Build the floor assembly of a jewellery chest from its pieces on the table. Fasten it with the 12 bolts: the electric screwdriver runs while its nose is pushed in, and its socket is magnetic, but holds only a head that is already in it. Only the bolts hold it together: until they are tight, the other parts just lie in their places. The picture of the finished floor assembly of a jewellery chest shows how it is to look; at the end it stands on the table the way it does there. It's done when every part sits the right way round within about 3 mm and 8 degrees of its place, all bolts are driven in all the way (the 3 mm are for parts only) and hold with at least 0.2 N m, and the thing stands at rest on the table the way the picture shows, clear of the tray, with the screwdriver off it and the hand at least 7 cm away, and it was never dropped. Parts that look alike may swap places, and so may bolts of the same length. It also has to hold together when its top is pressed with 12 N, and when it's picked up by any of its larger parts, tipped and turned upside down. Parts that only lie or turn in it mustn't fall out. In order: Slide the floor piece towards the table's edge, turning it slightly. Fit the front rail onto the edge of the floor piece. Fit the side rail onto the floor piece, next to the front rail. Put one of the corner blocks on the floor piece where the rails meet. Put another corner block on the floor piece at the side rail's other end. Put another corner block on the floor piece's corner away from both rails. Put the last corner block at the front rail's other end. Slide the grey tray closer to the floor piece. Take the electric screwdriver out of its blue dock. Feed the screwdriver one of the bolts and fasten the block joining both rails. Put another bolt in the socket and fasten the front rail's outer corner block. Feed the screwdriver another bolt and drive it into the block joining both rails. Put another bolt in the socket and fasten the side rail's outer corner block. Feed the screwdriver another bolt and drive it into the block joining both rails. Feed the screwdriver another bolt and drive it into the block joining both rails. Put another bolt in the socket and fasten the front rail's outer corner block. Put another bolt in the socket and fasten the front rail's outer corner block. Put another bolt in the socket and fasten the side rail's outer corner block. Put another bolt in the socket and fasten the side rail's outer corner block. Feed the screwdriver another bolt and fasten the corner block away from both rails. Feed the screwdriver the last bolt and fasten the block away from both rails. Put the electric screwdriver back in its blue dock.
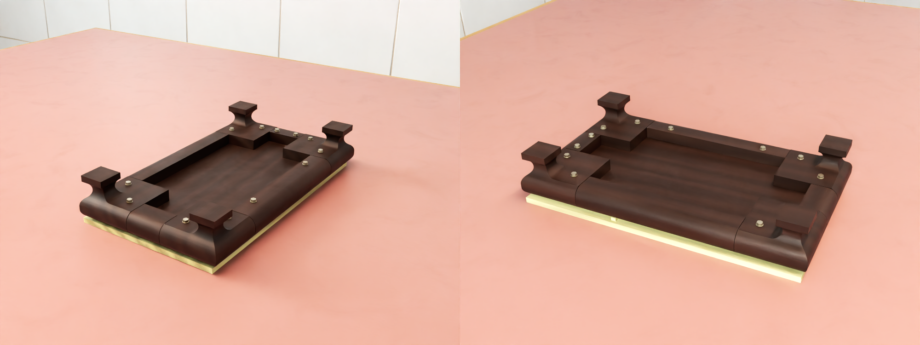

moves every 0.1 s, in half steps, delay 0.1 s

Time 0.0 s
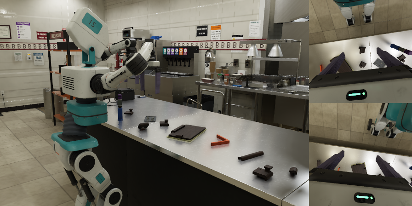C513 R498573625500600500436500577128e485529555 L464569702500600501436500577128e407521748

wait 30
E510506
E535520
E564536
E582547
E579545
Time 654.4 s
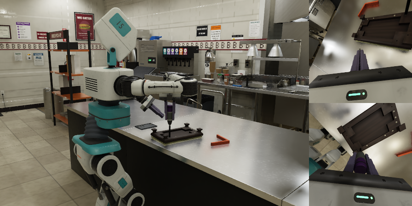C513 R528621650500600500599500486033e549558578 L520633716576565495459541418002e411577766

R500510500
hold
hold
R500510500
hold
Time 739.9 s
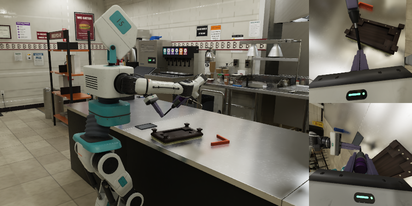C513 R539608703438571533562570465033e548566614 L519633714556578471454500411001e412582764

R500498500469536517500
R500500500487514508500
R497500501513486494500
R498500499529468485500
R498498499534460482500
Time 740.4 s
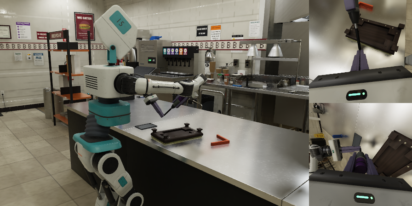C513 R539609703438571534554569453033e548565614 L519633715556578471454500411002e412582764

R498500499536458481500
R498500499538456482500
R501498498538456482500
R500498500536458481500
R498498499536458483500
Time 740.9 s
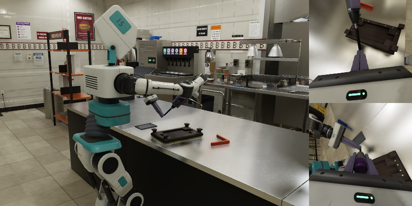C513 R539609703438571534576565504033e547567614 L519633714556578471454500411001e412582764

R498498499536458481500
R498498499536458481500
R500500500534460482500
R497500501533462484500
R497500501531462483500
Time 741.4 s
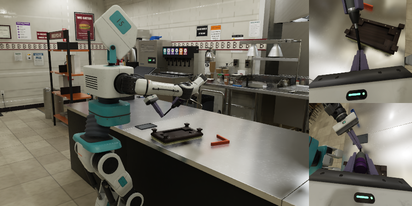C513 R539609703437571533575541552033e547569615 L519633715556578471454500411002e412582764

R498500499523472489500
R498500499
R498500499502498501500
hold
hold
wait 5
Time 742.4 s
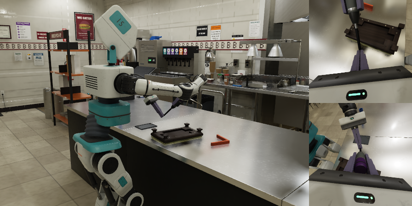C513 R539609704437570533567528568033e547570615 L519633715556578471454500411002e412582764

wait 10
L503500499500500500514
hold
hold
R500498500500500500500
L497502501
L496500501
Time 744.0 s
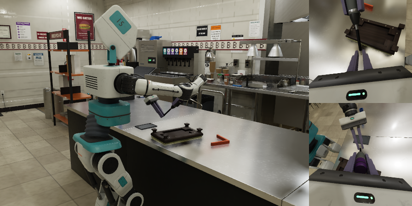C513 R539609704437571533567528568033e547570615 L519633714556578471454500411016e412582763

L493500502
R503494497 L492498506
R508490496 L488496509498496499500
R512488496497506497500 L485496512497488501500
R515488499492512493500 L485500514494480504500
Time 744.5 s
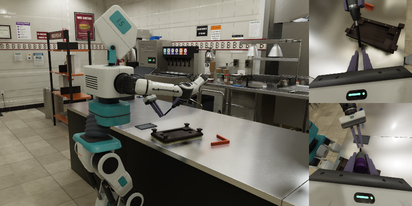C513 R540608703438571533568528568033e547570615 L517632716556578472456499410016e410582764

R519492500485518488500 L487504519489470507500
R522496504478524484500 L488508521487460508500
R521498505476530479500 L489512526485454507500
R521500505474534478500 L489512526484452509500
R521500505472536477500 L487512525484450509500
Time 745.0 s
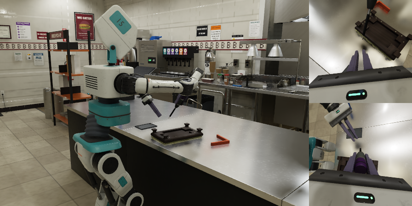C513 R546607704457585530585527545033e548563614 L513635722559579482489486402016e405583764

R521500505472536477500 L489510524484450509500
R521498505472536477500 L489512526484450509500
R522498504472536477500 L488512523484450509496
R522500504472534477500 L488514523484450509500e505508498
R520504503474532478500 L485514524484450509500
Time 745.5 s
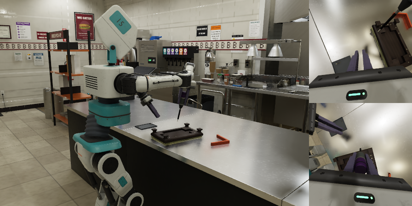C513 R552607705485598515599514507033e546554621 L510638728557582498537472411015e404587763

R516508502479526482500 L485514524484450509500
R513514500484520486500 L486514523484450509500
R506516500490512492500 L488512523484450509500
R502516501497506497500 L488514523484450509500
R500510500 L486514521484450509500
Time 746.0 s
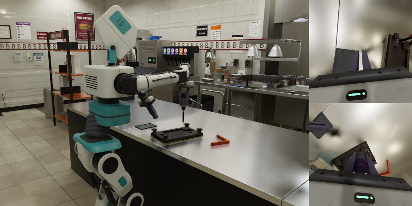C513 R555611705499600500599501487033e541550632 L506641735547588509575465444012e407590761

L483514519484452509500
L484514520484452509500
L484514522484450509500
R500498500498500499500 L484512520484450509500e515504495
L485512518484450509500
